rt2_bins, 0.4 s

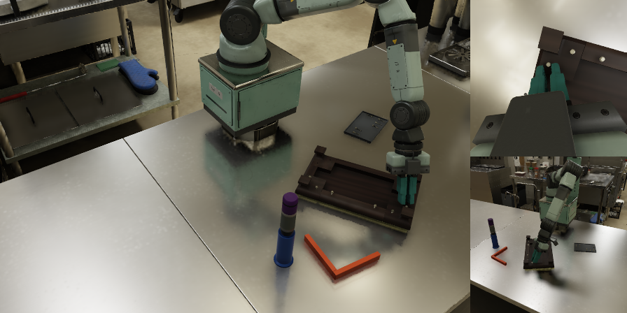R 559 103 55, 40 -21 -89, -55 -83 -5, 11. Camera 972 -709 882, -63 42 -65, 56 83 0

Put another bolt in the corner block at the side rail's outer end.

0 101 149 146 143 152 144 225
